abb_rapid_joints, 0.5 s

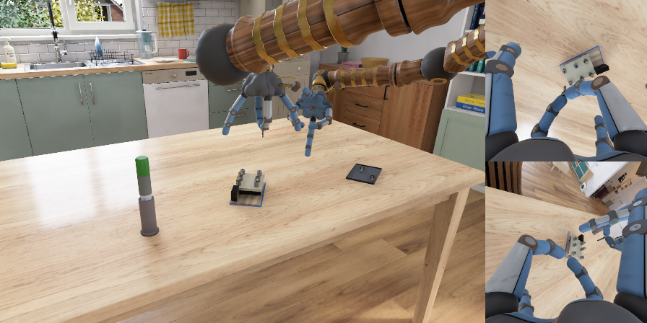R joints 46 61 -80 54 123 -99 -16, 693 -248 175, -35 83 -43, 92 39 1, 13, tips 0 -16 163, 143 0 160, 0 16 163, -145 0 159. L joints 11 71 -80 77 69 -95 29, 732 -69 199, 0 0 -100, -82 57 0, 2, tips 0 10 162, 116 0 177, 0 -11 162, -116 0 177. Torso joints 384. Base. Camera 19 726 524, 66 -65 -38, -70 -71 0
T_ROB_R: MoveAbsJ [46.5,60.9,-80.4,54.1,122.9,-99.1,-16.1], vmax, fine, tool0;
T_ROB_R: g_MoveTo 12.8;
T_ROB_R: Set_thumb [0.0,-16.4,162.7];
T_ROB_R: Set_index [142.8,0.1,160.4];
T_ROB_R: Set_middle [0.1,15.9,162.5];
T_ROB_R: Set_ring [-145.0,0.1,158.5];
T_ROB_L: MoveAbsJ [11.1,70.9,-79.7,77.0,68.9,-95.2,28.6], vmax, fine, tool0;
T_ROB_L: g_MoveTo 1.8;
T_ROB_L: Set_thumb [0.0,10.4,162.0];
T_ROB_L: Set_index [115.5,0.0,176.8];
T_ROB_L: Set_middle [0.1,-11.0,161.9];
T_ROB_L: Set_ring [-115.7,-0.2,177.3];
Set_torso [384.2];
Set_base [0.0,0.0,0.0];

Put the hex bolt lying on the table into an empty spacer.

T_ROB_R: MoveAbsJ [46.8,69.2,-90.3,69.2,104.1,-102.9,-30.3], vmax, fine, tool0;
T_ROB_R: g_MoveTo 12.9;
T_ROB_R: Set_thumb [0.0,-15.7,162.9];
T_ROB_R: Set_index [146.4,0.1,157.6];
T_ROB_R: Set_middle [0.1,16.0,162.5];
T_ROB_R: Set_ring [-145.8,0.1,157.7];
T_ROB_L: MoveAbsJ [15.4,63.3,-81.6,79.0,62.3,-92.4,47.7], vmax, fine, tool0;
T_ROB_L: g_MoveTo 0.0;
T_ROB_L: Set_thumb [0.0,6.4,159.0];
T_ROB_L: Set_index [115.6,0.0,176.8];
T_ROB_L: Set_middle [-0.1,-5.3,158.1];
T_ROB_L: Set_ring [-115.6,-0.2,177.4];
Set_torso [385.4];
Set_base [-0.1,0.0,0.0];
